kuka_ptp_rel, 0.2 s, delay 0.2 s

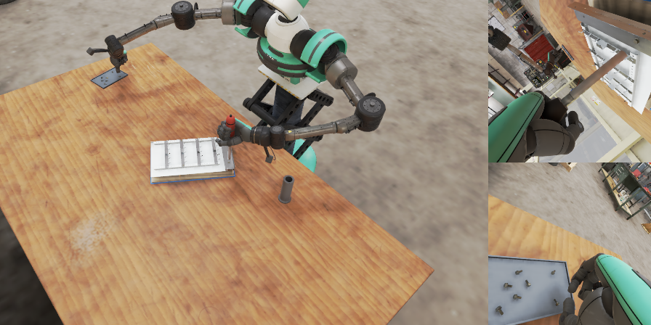R joints 94 48 -96 43 61 -93 111, 568 -576 39, -3 1 -100, -41 -91 0, 1, tips 17 35 106, 18 59 108, 6 43 74, -10 40 66, -22 39 59. L joints 72 75 -71 107 -18 27 0, 597 193 189, 93 -36 -11, 37 92 15, 0, tips 35 -64 103, 20 -38 68, 6 -36 68, -9 -33 63, -22 -31 61. Torso joints 179. Base. Camera 1182 938 1115, -48 -48 -74, -75 66 6

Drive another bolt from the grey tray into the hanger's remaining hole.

R: PTP_REL {A1 -0.47, A2 -0.30, A3 0.06, A4 -0.57, A5 0.03, A6 0.47, A7 -0.01}
R: GRIP(0.8)
